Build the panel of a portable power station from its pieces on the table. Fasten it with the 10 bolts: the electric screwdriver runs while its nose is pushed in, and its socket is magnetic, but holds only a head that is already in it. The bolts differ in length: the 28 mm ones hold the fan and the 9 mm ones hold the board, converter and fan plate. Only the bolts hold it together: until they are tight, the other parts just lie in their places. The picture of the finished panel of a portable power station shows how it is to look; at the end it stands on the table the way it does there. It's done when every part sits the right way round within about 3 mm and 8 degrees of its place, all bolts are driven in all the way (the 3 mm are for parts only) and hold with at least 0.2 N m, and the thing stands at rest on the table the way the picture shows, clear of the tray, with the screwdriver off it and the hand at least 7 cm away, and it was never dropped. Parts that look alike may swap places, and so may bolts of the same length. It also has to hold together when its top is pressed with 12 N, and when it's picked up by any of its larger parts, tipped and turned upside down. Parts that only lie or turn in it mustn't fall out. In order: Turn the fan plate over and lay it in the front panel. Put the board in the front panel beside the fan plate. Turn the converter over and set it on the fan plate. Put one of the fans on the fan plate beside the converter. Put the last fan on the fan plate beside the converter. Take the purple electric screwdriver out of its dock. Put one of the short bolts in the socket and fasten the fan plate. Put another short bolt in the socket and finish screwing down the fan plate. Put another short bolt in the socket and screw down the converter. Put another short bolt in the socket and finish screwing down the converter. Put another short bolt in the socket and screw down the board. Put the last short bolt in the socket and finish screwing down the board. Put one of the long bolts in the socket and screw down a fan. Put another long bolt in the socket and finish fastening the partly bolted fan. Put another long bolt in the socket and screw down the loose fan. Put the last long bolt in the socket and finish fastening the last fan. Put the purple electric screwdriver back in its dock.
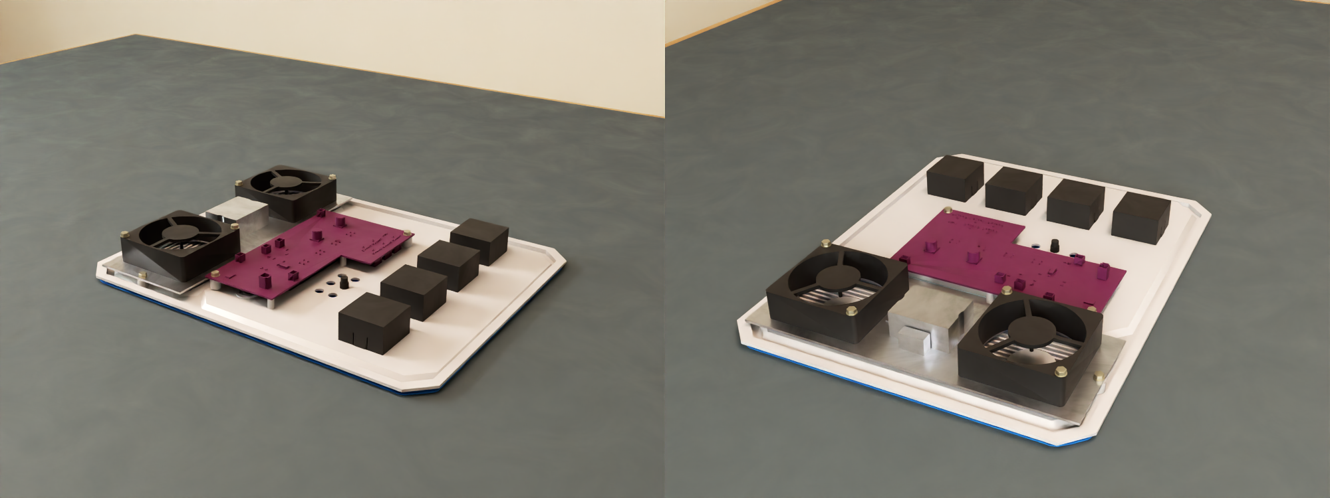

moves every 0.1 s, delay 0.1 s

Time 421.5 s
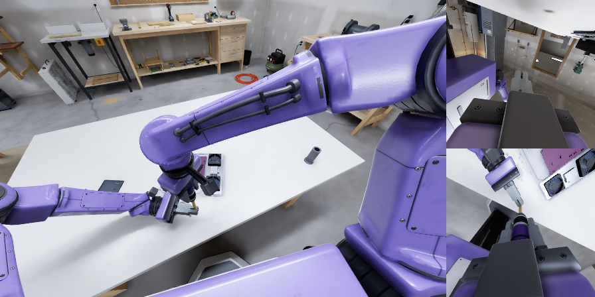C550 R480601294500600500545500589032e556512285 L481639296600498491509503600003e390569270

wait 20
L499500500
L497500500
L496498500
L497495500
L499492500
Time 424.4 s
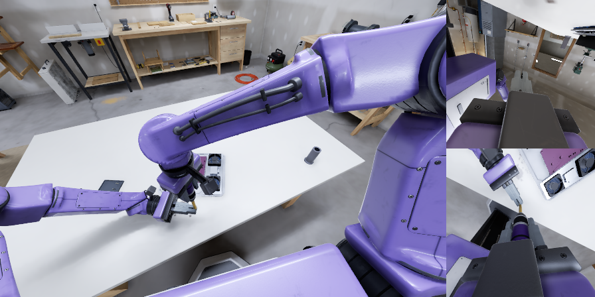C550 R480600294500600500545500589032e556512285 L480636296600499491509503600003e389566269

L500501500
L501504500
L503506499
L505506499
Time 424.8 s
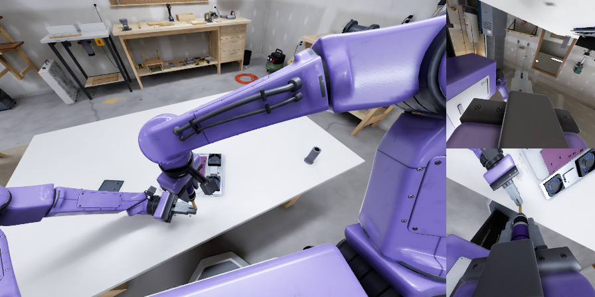C550 R480600294500600500545500589032e556512285 L480637296600498491509503600003e389567269

hold
hold
hold
hold
hold
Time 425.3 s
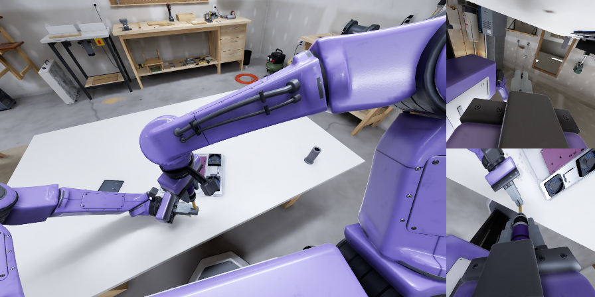C550 R480601294500600500545500589032e556512285 L481639296600498491509503600003e390569270

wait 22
L499500500
L497499500
L496498501
L497495500
L498493500
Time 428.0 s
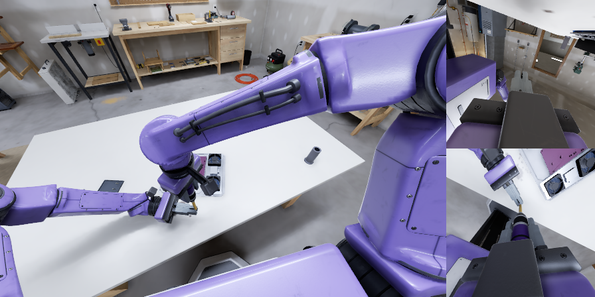C550 R480601294500600500545500589032e556512285 L480638296600498491509503600003e390568269

L500492500
L500492500e501493500
hold
L500497500
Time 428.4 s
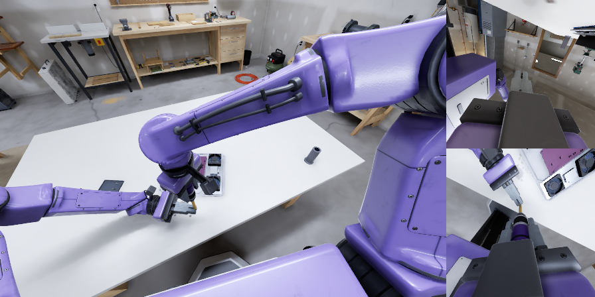C550 R480600294500600500545500589032e556512285 L479636296600499491509503600003e389566269

L501501500
L501504500
L504506499
L504506499
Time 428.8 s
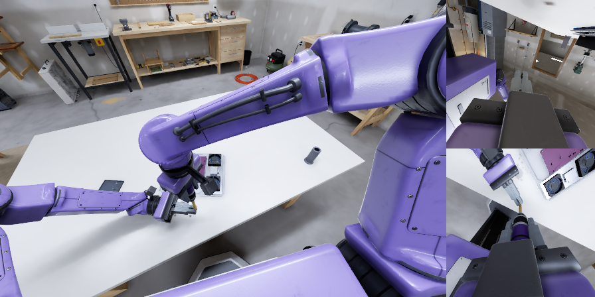C550 R480600294500600500545500589032e556512285 L480637296600498491509503600003e390567269

L504505499
hold
hold
hold
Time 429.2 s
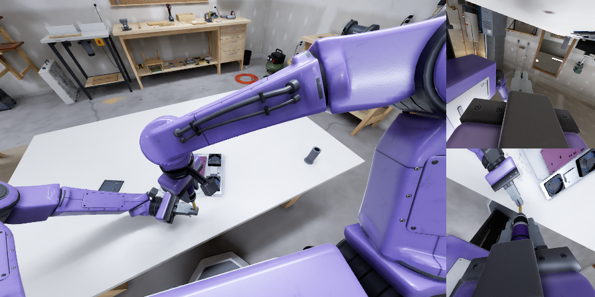C550 R480601294500600500545500589032e555512285 L481639296600498491509503600003e391568270

hold
L500499500
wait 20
L499500500
L496500500
L495498500
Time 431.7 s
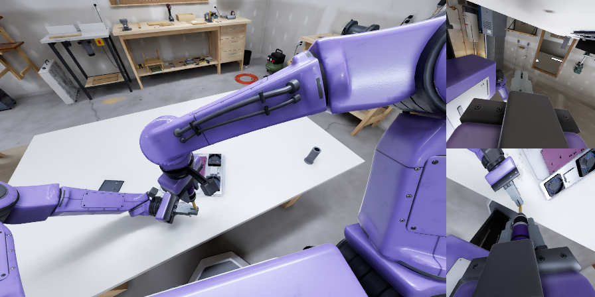C550 R480601294500600500545500589032e556512285 L481639296600498491509503600003e391568270

L497494500
L499492500
L501492500
L501493500
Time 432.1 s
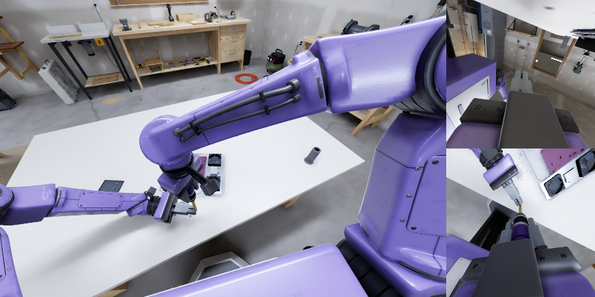C550 R480601294500600500545500589032e556512285 L479638296600498491509503600003e390567269

L501495500
L500498500
L501502500
L502505499500500499509
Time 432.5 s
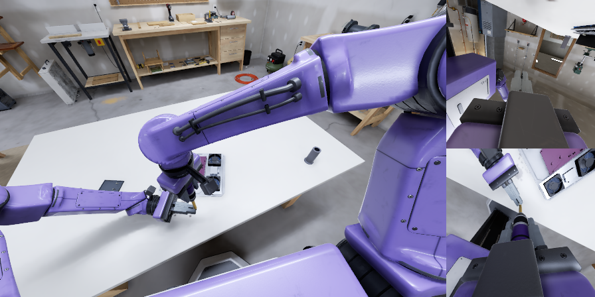C550 R480600294500600500545499589032e556512285 L479636296600499491509503600003e390566269

L504507499
L504506499
L503504500
hold
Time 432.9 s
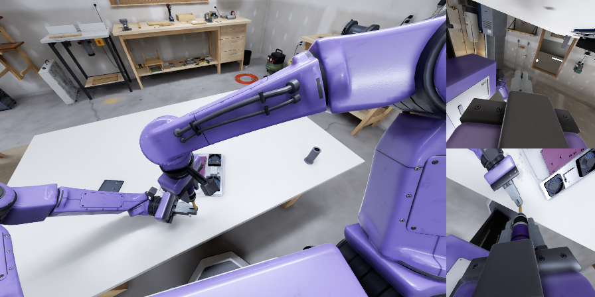C550 R480601294500600500545500589032e556512285 L480638296600497491509503600003e390568270

hold
hold
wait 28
L498499500
L496498500
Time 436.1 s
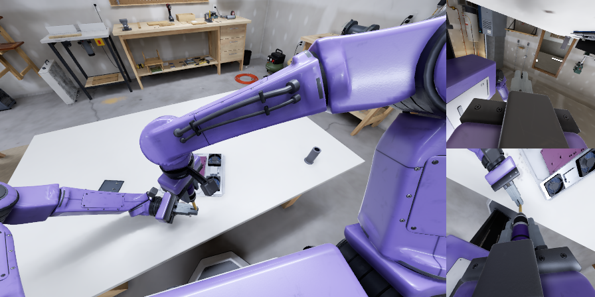C550 R480601294500600500545500589032e556512285 L481639296600498491509503600003e390568270

L495496500
L497494500
L499493500
L501493500
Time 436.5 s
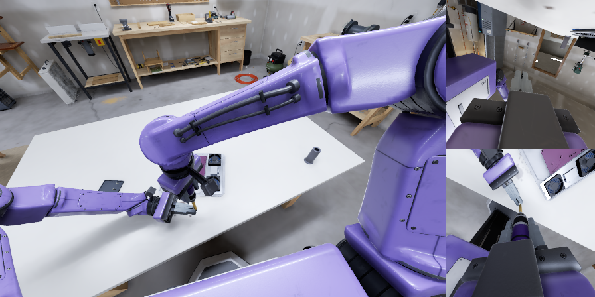C550 R480601294500600500545500589032e556512285 L479638296600498491509503600003e390567269

L501494500
hold
L500500499
L501503499
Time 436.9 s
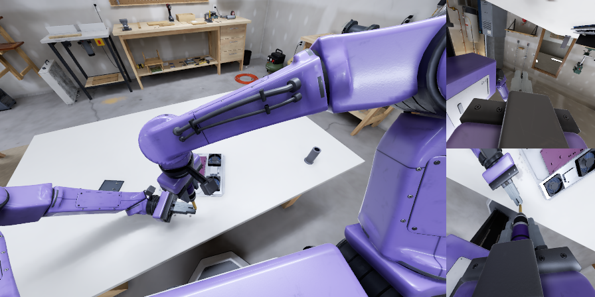C550 R480600294500600500545500589032e556512285 L479636296600498491509503600003e389566269

L503506499
L505507500
L505506500
hold
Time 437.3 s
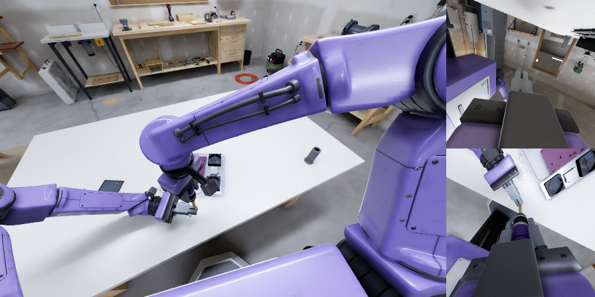C550 R480601294500600500545500589032e556512285 L480638296600497491509503600003e390568269

hold
hold
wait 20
L500498500
L499497500
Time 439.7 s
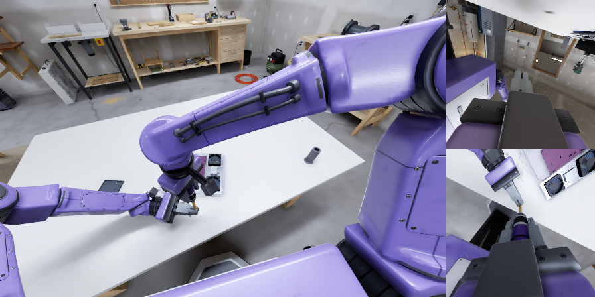C550 R480601294500600500545500589032e556512285 L481639296600498491509503600003e390569270

L499495500
L500495500
L500494500
L500494500
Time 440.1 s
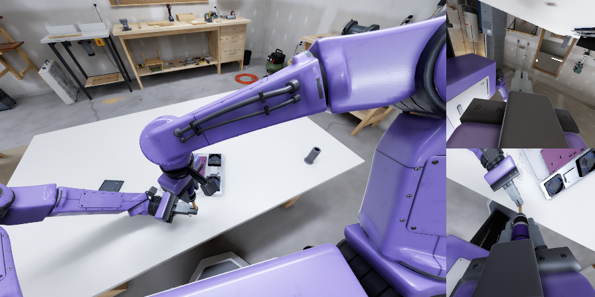C550 R480601294500600500545500589032e556512285 L481637296600498491509503600003e390568269

L500493500
L501494499
L501495499
hold
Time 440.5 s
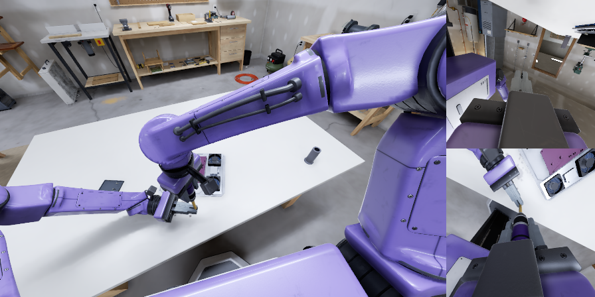C550 R480600294500600500545500589032e556512285 L480636296600498491509503600003e390566269

L500499500
L500503500500500499509
L501504500
hold
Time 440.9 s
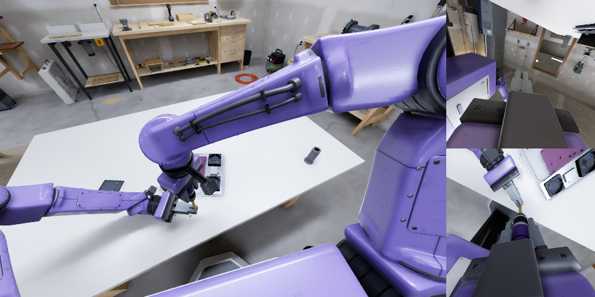C550 R480601294500600500545500589032e556512285 L480636296600498491509503600003e390566269

hold
hold
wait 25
L500500500500500500514
L500500500500500500507
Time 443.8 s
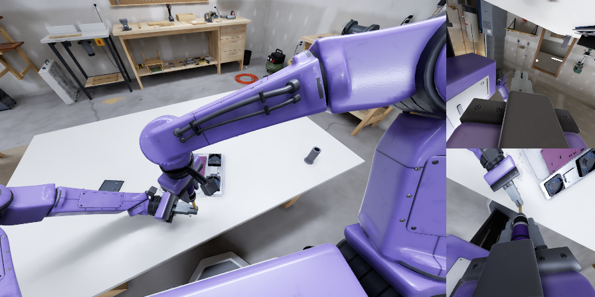C550 R480601294500600500545500589032e556512285 L481637296600498491509503600003e390567269

hold
hold
L499501500
L498502500
L495504500
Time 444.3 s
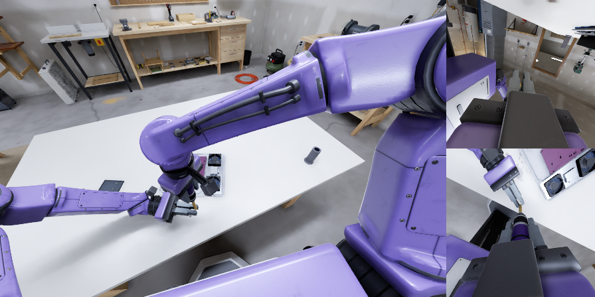C550 R480601294500600500545500589032e555512285 L480637296600498491509503600009e390567269

L490504501
R501500503 L484503501
R502502511 L477502503501501500500
R504505522 L472501503504503500500
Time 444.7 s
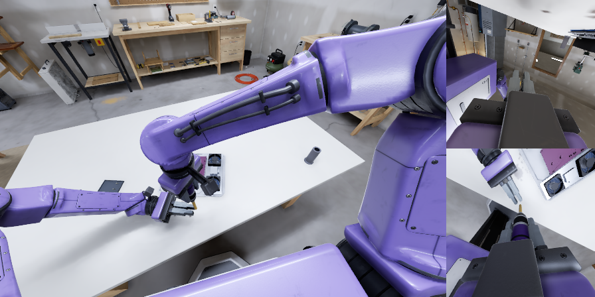C550 R481601294500600500545500589032e556512285 L476638296600498491509503600009e389568268

R507507536 L470501505510507499500
R510510548 L472501506514511499500
R511513555e506518524 L475501507517514499500
R512514558 L478501507518515499500
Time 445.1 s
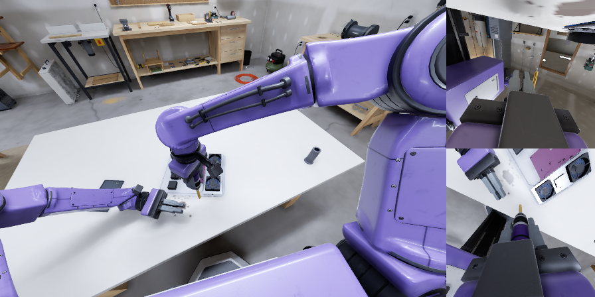C550 R483604308500600500545500589032e557515290 L466638298598499482518491598009e388568267

R513514559 L478502507518514499500
R514513559 L478501506518514498500
R514514559 L477502506518514498500
R513514559e502524523 L477502506518514498500
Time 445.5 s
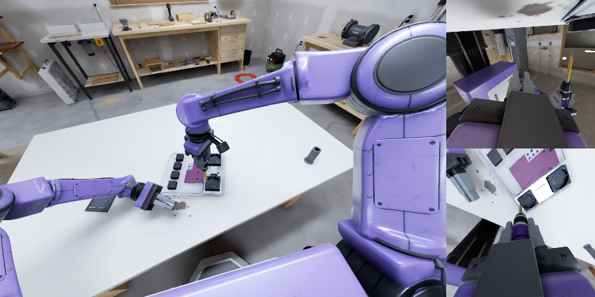C550 R487609328500600500545500589032e558522298 L458638300594503465534470589009e389569269

R514514559 L478503507518514499500
R513514555 L478504507518514499500
R511515546 L478503507518514499500
R507515534 L477503506518514499500
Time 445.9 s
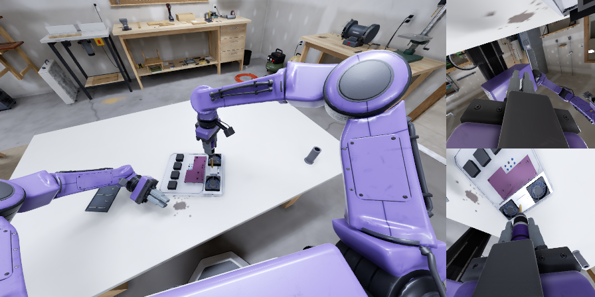C550 R492615349500600500545500589032e558531306 L450639302587512451548451573009e391570271

R503517519 L476503506518514499500
R500515508 L476503506518514499500
R499510501 L477503507518514499500
L477503507518514499500
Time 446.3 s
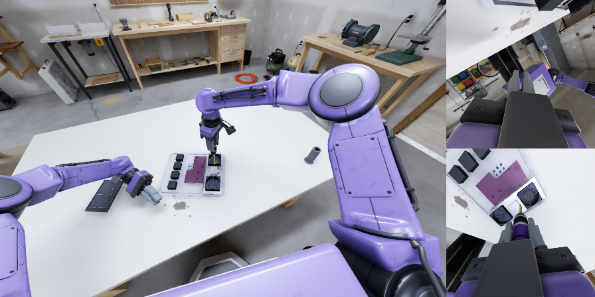C550 R493621356500600500545500589032e556537310 L442640304578523441558436551009e394571273

L477504508518514499500
L477504508518514499500
L477503509518514499500
L477503509518514499500
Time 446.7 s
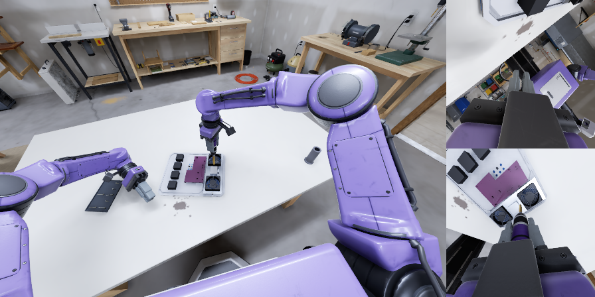C550 R493621356500600500545500589032e555537310 L434641307567536435563427525009e395570275

L477503509518514499500
L477504509518514499500
L476503510518514499500
L476503510518514499500
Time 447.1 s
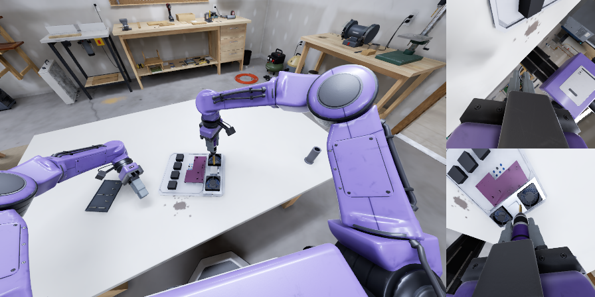C550 R493621356500600500545500589032e555537310 L425642310556549434564423498009e396569275

L476503510518514499500
L476504510518514499500
L476504511518514499500
L476504511518514499500
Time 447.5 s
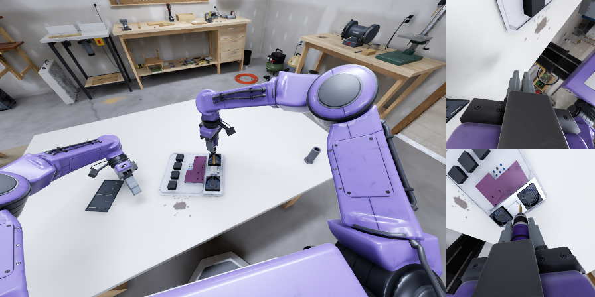C550 R493621356500600500545500589032e555537310 L417644313546563437560426470009e395568274

L477503512519514499500
L477503512519514499500
L477503511519514499500
L477503511518513499500
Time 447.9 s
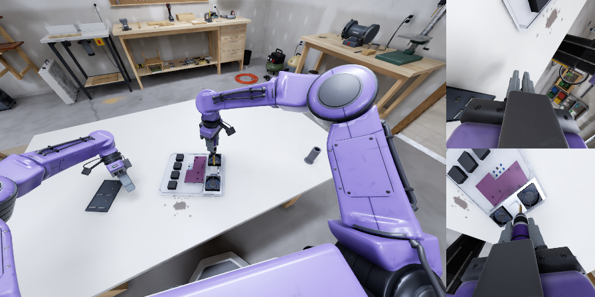C550 R493621356500600500545500589032e555537310 L408645317537576446552435444009e392567272

L478503512518513499500
L478503512518514499500
L478502512518514499500
L477502512518514499500
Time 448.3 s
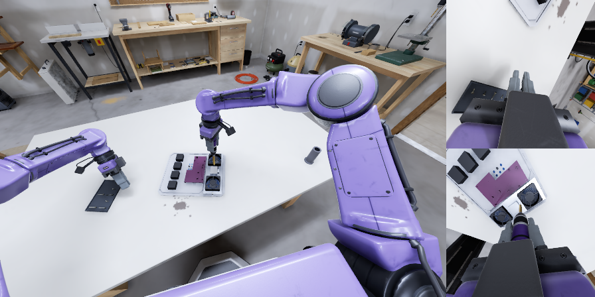C550 R493621356500600500545500589032e556537310 L400647320530586458540449424009e389566268

L477502513518513499500
L477502513518513499500
L478501513519514499500
L478501512519514499500
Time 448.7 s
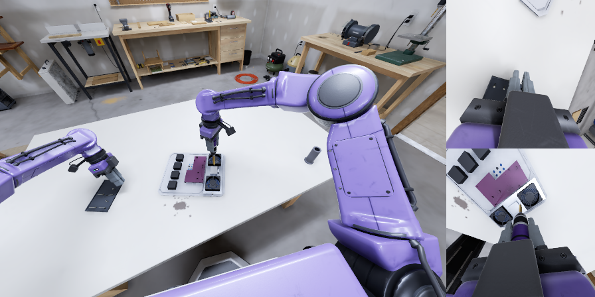C550 R493621356500600500545500589032e556537310 L391648325526593473525467409009e385566263

L478502512519514499500
L479505512518513499500
L480511511517512499500
L484516510514510499500
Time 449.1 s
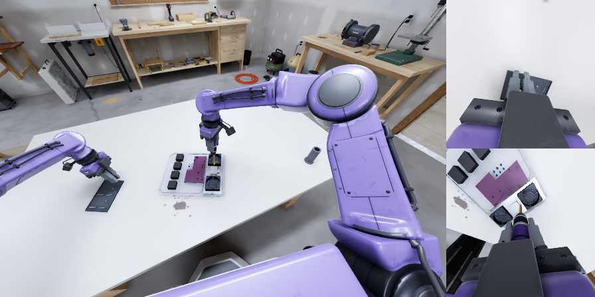C550 R493621356500600500545500589032e556537310 L383649329524597491508489401009e381567258

L490520506
L496518502
L500512500
hold
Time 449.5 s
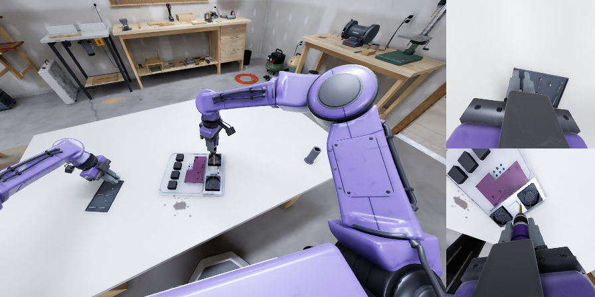C550 R493621356500600500545500589032e556537310 L380656331524597498501498400009e380571257

hold
hold
hold
hold
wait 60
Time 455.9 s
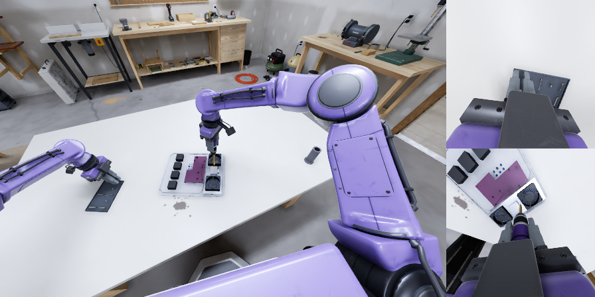C550 R493621356500600500545500589032e556537310 L380657331524597498501498400009e380571257

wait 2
R500501500
R500504500
R501507500
R501508500
R500507500
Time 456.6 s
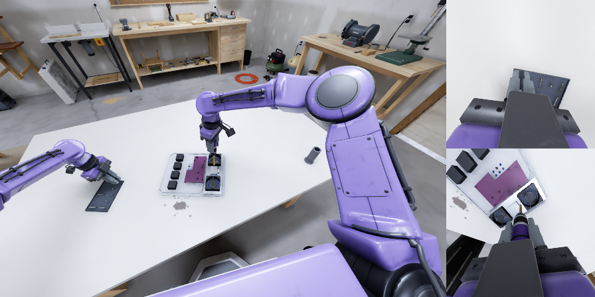C550 R493623356500600500545500589032e555538311 L380657331524597498501498400009e380571257

R500506500
R500504500
hold
R500501499
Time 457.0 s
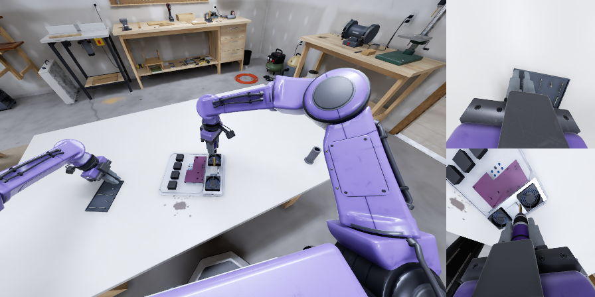C550 R493626356500600500545500589032e555539311 L380657331524597498501498400009e380571257

hold
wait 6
R500498499
Re503501501
hold
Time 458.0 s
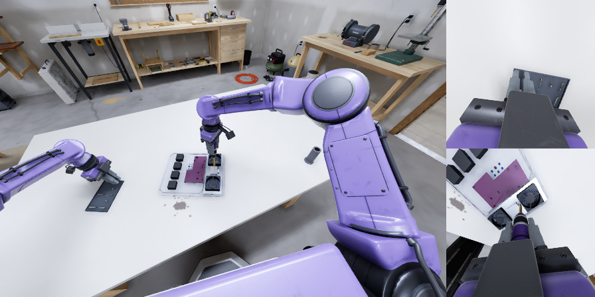C550 R493626356500600500545500589032e555539311 L380657331524597498501498400009e380571257

hold
hold
hold
R500499499
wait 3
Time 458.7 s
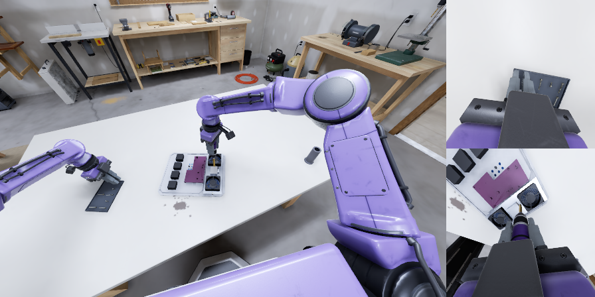C550 R493626355500600500545500589032e555539312 L380657331524597498501498400009e380572257

R500500500
R500502500
R500504500
hold
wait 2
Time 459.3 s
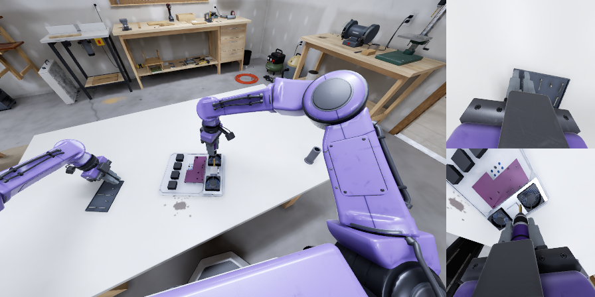C550 R493627356500600500545500589032e555540312 L380657331524597498501498400009e380572257

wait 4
R500501499
R500503499
R501506499
R501506500
R501507500
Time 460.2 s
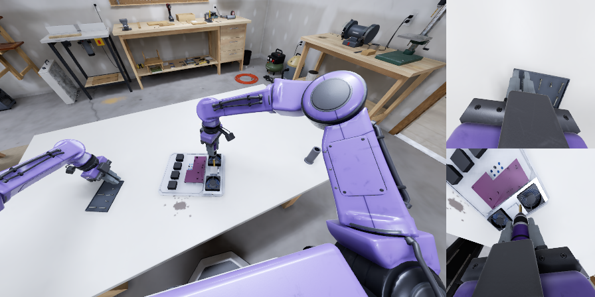C550 R492628356500600501545499589032e555540312 L380657331524597499501498400009e380572257

hold
hold
hold
L500500500
